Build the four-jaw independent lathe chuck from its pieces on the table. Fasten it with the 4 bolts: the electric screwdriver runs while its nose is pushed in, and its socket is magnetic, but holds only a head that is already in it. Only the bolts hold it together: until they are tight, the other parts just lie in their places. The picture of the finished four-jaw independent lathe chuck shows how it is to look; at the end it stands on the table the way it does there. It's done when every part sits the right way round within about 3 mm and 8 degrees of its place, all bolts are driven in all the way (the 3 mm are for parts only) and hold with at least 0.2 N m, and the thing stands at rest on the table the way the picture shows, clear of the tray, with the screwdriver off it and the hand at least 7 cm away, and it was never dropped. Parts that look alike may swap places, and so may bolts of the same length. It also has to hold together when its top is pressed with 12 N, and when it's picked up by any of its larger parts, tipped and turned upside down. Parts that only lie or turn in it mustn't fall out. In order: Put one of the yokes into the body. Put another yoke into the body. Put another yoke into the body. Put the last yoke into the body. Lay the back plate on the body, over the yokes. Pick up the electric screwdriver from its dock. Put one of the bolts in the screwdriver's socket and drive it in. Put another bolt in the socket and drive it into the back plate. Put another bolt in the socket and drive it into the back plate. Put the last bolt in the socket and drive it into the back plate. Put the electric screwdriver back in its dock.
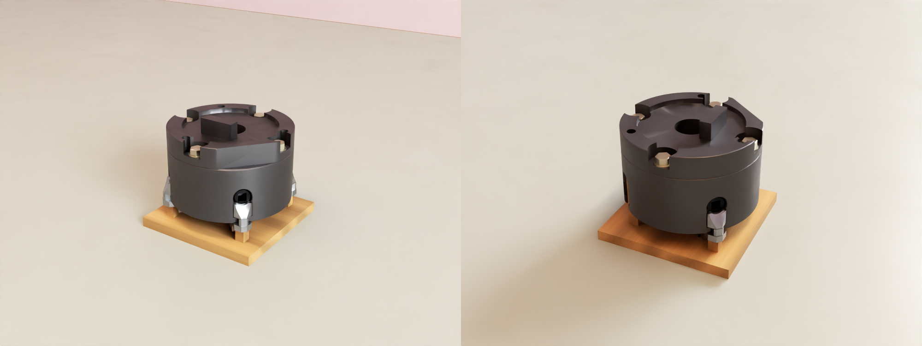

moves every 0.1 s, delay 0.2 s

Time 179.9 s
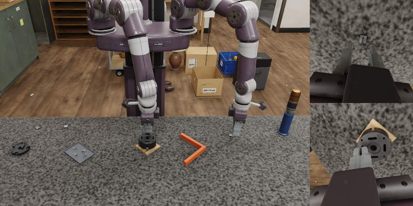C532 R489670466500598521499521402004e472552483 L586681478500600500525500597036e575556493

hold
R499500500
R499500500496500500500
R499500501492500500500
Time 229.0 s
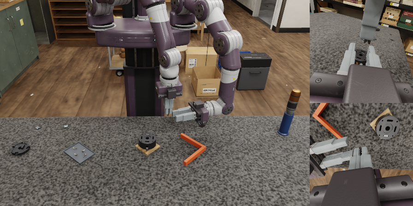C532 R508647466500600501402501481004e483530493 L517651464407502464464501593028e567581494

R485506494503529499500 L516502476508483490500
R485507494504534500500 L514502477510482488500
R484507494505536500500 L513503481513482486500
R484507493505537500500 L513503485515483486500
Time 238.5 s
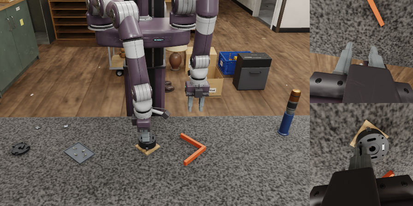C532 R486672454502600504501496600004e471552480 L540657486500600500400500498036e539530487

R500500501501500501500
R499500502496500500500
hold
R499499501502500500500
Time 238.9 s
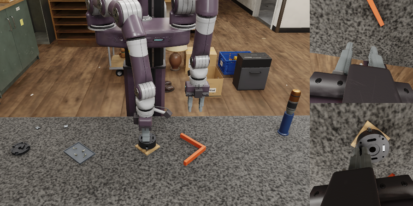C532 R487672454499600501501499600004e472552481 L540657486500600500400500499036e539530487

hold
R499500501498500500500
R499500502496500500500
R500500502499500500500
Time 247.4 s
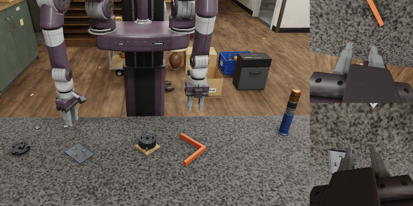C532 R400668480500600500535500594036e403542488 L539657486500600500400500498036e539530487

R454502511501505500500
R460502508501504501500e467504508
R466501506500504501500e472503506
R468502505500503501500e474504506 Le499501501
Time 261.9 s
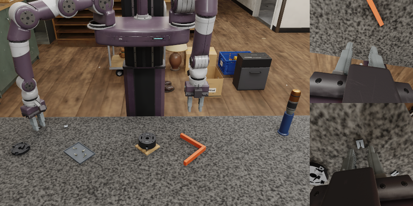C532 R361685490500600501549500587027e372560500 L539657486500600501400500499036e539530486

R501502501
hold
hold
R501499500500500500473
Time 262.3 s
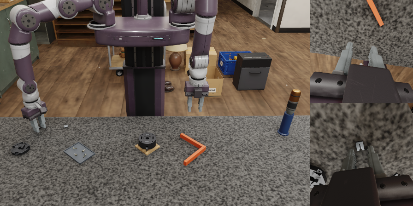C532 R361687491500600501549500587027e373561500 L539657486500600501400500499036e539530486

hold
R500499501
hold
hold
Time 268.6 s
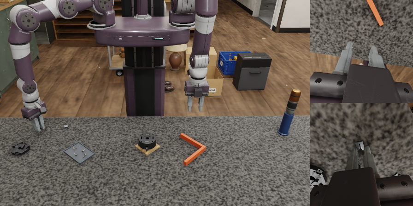C532 R361686490500600501549500587013e373560500 L539656486500600500400500498036e539529487

R500486498499492503500 L494484498500501500500
R499485493498487505500 L491484497
R501485488497481506500e513488499 L488485495500501500500
R504486484496477506500e521491503 L486488494500502500500
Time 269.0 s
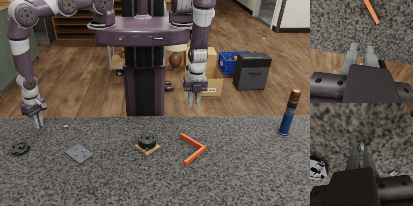C532 R360680489496600498538504592013e373555499 L536649485500600500400500499020e536522489

R507486482494475507500e525493507 L485490493
R510489481493472508500e528498512 L483493492500502501500
R510491479493468510500e530503515 L480495491500503501500e482496498
R513492475491465511500e530506516 L477495491500503500500e479496491
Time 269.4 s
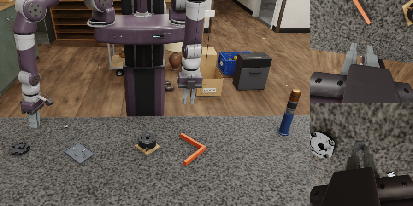C532 R362675480487598486499514599013e383552502 L529645482500600500400500502020e529518489

R519490466488461511500e527507513 L474495487500503500500e476496488
R525492465488462509500 L474497487500503500500
R526493471489469507500e515507506 L478497488
R527494476489474505500 L482497491499502500500
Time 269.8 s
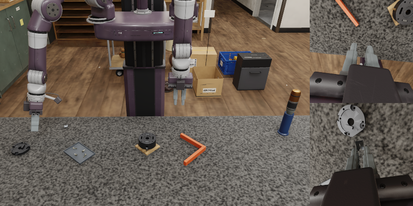C532 R369671465486592463444523580013e395553507 L518643477500600501400500506020e519517484

R531493477488474504500 L481496490499502500500e485499505
R540493475486470504500 L477495489500503500500
R549490473483467503500 L473494487500503500500
R554490475482466502500 L471495486500503500500
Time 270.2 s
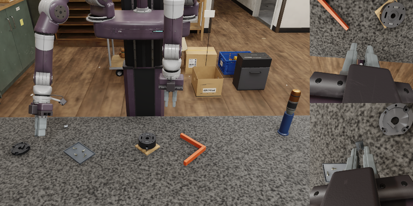C532 R382668454498583444415528545013e400556508 L509642473500600501400500510020e512516485

R557492481482467501500 L471496487500503500500
R560490486481469499500 L471495487500503500500
R561489493480470498500 L472495487499503501500
R562489499480470497500 L472495488499503501500e487506506
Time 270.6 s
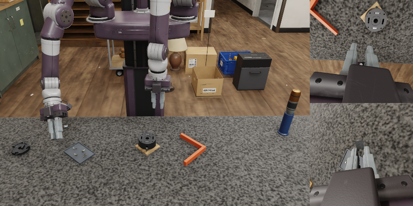C532 R406664444528566430405531491013e404561506 L496640466501600501401501514020e503517487

R562489505480470496500 L471495488500503501500
R560489511480472494500 L471495488500503501500
R557489516480473493500 L472495488500503500500
R554490521481473492500 L473497489500503500500
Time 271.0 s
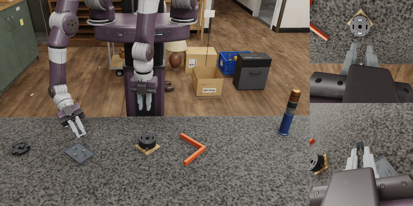C532 R432659445561543434421524443013e408569505 L483638460501600501402501519020e496519489

R549490525482474491500 L474498491500503501500
R544490529483476490500 L476500493500502501500
R538491530484479490500 L478503495499502501500
R530492528487482491500 L481505497
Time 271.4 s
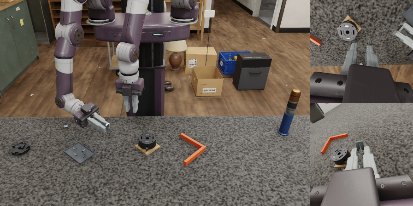C532 R454654454587518454452512413013e413579504 L471638455501600501403501523020e491523490

R522494524491486492500 L485507500
R515496519494490494500e504512496 L490507502500501500500
R509497513496494496500 L493506502
R505497507498497498500 L496504502
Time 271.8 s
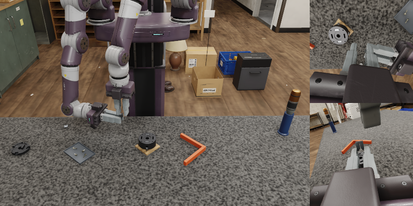C532 R463652464596502473473502404013e416586503 L464641455501600501403501524020e487528490

L497502501
L499501501
hold
hold
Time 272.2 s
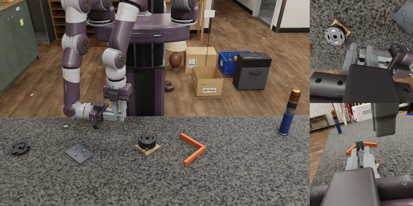C532 R465651466597500476476500403013e416587503 L462643455501600501403501525020e485530490

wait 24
L501499501500500500495
L501499503
L502500505
L503501509
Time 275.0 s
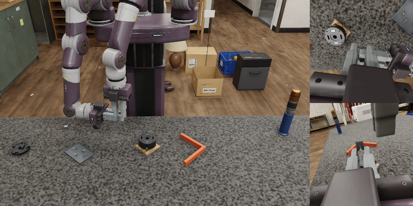C532 R465651466597500475475501403013e416587503 L462643455501600501403501525015e485530490

L503501512
L504502515
L505503516
L504503514
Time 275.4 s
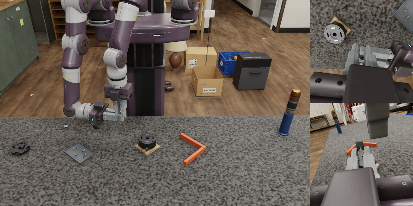C532 R465651466597500475475501403013e416587503 L463643459501600500403501525015e485528492

L504504512
L503503508
L501502505
L501501504
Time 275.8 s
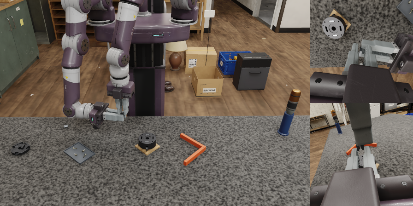C532 R465651466597500475475501403013e416587503 L464645464501600500403501525015e484528493

hold
L501500501
L501500501500500500485
hold
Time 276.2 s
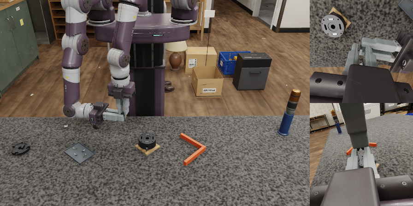C532 R465651466597500475475501403013e416587503 L464646465501600501403501525015e484528493

hold
hold
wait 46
R501499501499499500500
hold
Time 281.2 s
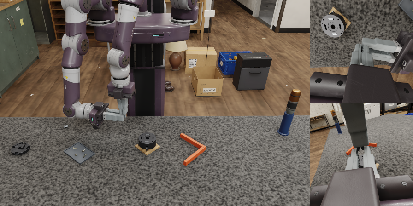C532 R464651466597500475475501403013e416587503 L464646465501600501403501525004e484528493

R501499501500500500500
hold
hold
hold
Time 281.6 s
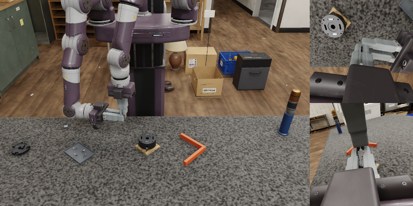C532 R464651466597500476476500403013e416587503 L464646465501600501403501525004e484528493

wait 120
R501499501500500500514
R501499501500500500513
hold
hold
hold
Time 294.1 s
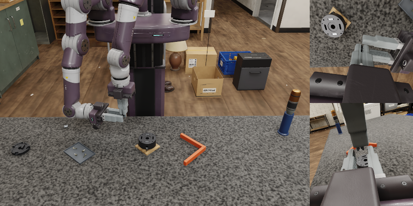C532 R465651466597500476476500403026e416587503 L464646465501600501403501525004e484528493

R498499502 L502499501
R495499502 L503499500
R490499498499503500500 L504499500500502500500
R484500493499506501500 L506500500500505500500
R479501488498509503500 L508501500500510500500
R476501483498513504510 L509501499500516499500
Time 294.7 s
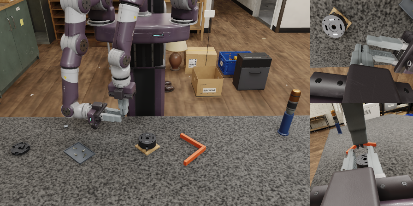C532 R461651465596500473473500404026e413587504 L465646465501600501404501527004e485528492

R472502478497516506500 L511502499500522498500
R469503474497518509500 L512503500500527498500
R466504472498521512500 L513504500501532498500
R464505473499522515500 L513504499501535498500
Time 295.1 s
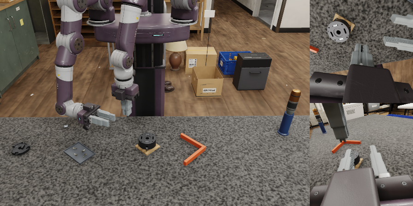C532 R449653456589505454454493411036e408585505 L469647464503600501415502553004e486529491

R462507475500522517500 L513504499502537497500
R460507479502522517500e500482507 L513504500502538497500
R458507484504522518500 L513505500502538498500
R456507490506521518500 L513505499502537498500
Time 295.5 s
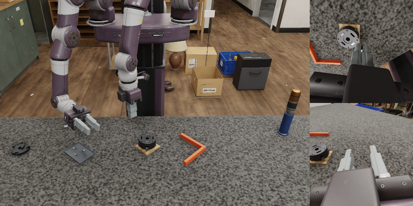C532 R433656445566522428431479430036e406577508 L475650463507600501455502589004e488530489

R454508498509520518500 L514505500503537497500
R453508504511519517500e496475500 L513504499503538497500
R453508510513518516500e494474496 L513504499504538497500
R454508517516518516500e494474495 L513504499504537498500
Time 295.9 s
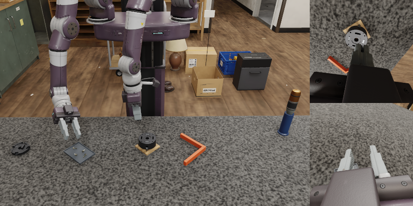C532 R412659441534543416420466450036e405568509 L480652463511599501511498599004e489532488

R456509525518517514500 L513505500504537498500e505506499
R459509532520516512500e495476498 L513505500505538497500
R465509540522515510500 L513504500505537497500
R470507546524515507500e496477498 L512504499505536498500
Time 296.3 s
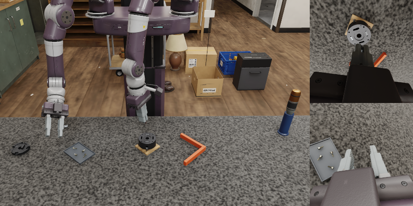C532 R392663449502566425417459462036e402557509 L485655462515599501563490577004e491534486

R479509553526514504500 L513506501506535498500
R489508556527512500500 L511506500505532498500
R501509557526511494500 L509509499504527498500
R509508553524510491500e500493505 L507511499504522499500
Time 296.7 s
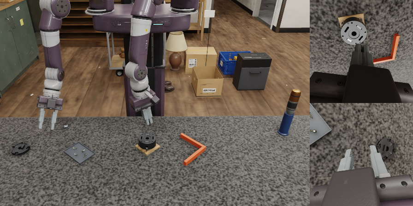C532 R380667470483587454413465465036e400548510 L491657462519598501593482532004e492537485

R513510548521509490500 L506514500503516499500
R515512540517507491500 L505515500501510499500
R514514531514506492500 L502514500500505500500
R512515522510504493500 L501513501e499512497
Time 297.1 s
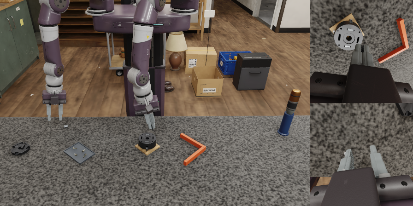C532 R384671492491599487405488470036e399547511 L493663461521598501598479502004e493543484

R508514513506502495500 L501510501
R505512507 L501506502
R502509503501500499500 L500502501500500500500
R502506502 L501502502
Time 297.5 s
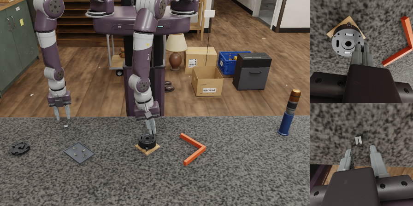C532 R388678500500600500404500474036e394552507 L494668461521598500598479499004e493547483

R501502501
hold
hold
hold
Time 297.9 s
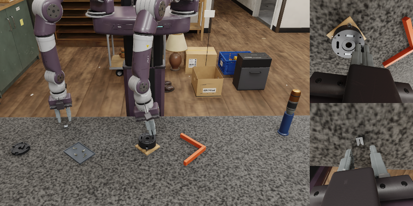C532 R388681500500600500404501474036e394554506 L494669461521598500598479499004e493548484

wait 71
L501501500
L500504500500501500500
L500504500
L501503500
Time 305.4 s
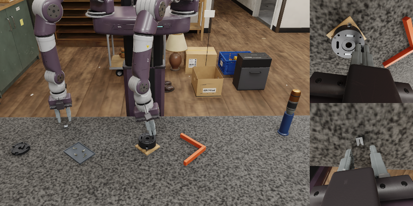C532 R388681500500600500404500474036e394554506 L493670461521598500598479498004e493549484

L501503501
L500503501
hold
L500501501500500502500
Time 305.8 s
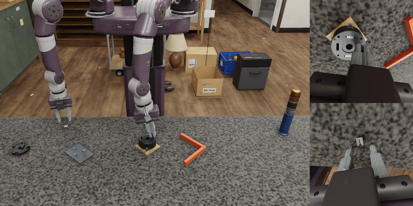C532 R388681500500600500404500474036e394554506 L493672461521598500598479498004e493551484

L500501501500500505500
L501501501500500508500
L501500501500500509500
R501499501 L501499501500500509500
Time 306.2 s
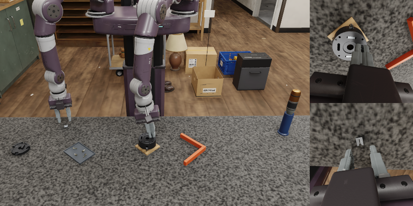C532 R388681500500600500404500474036e394554506 L493672461515599500599485498004e495550483

L501499502501500510500
L501499501500500509500
L502500500
hold
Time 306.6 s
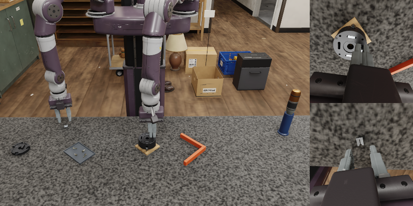C532 R388681500500600500404500474036e394554506 L493672461501600500600499498004e500548480

L501500501
L501501501
L501502501
L501502501
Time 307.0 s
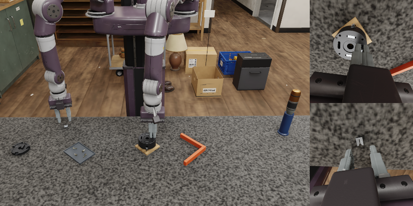C532 R388681500500600500404500474036e394554506 L493673461500600500600500498004e501549480

L501502501
L501502501
L501501501
hold
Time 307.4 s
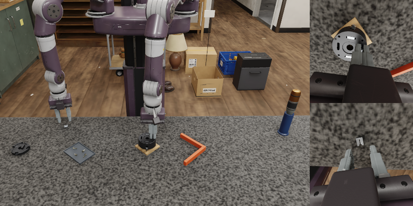C532 R388681500500600500404500474036e394554506 L493674461500600500600500498004e501550480

hold
hold
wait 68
L501499501500500500514
L501499501500500500508
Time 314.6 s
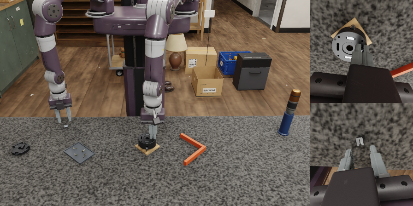C532 R388681500500600500404500474036e394554506 L494674461500600500600500498004e501550480

hold
hold
R501499501500500500491
R501500501 L501497501
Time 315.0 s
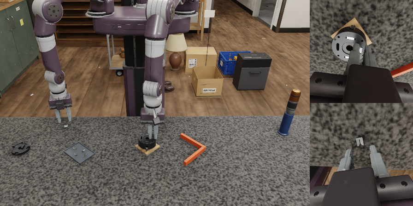C532 R388681500500600500404500474036e394554506 L494674461500600500600500498012e501550480

R501502501 L501493501
R501505501 L501486501
R502507501 L500480501
R501507501499501501500 L500478501
